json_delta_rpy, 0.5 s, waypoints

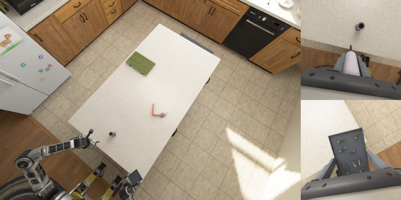R 375 -217 150, 15 -6 -99, -34 -94 0, 96. L 447 216 288, 0 0 -100, 1 -100 0, 34. Base. Camera 711 -116 1364, 26 14 -95, 58 -82 4

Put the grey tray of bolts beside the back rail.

{"right": {"position": {"x": 1.6, "y": 3.9, "z": 3.0}, "rotation": {"roll": -0.1, "pitch": -0.5, "yaw": 0.5}, "grip": 0.78}, "left": {"position": {"x": -2.2, "y": 4.5, "z": 0.8}, "rotation": {"roll": 0.1, "pitch": 0.0, "yaw": 0.5}, "grip": 0.22}, "base": {"forward": 0.0, "left": 0.0, "turn_left": 0.9}}
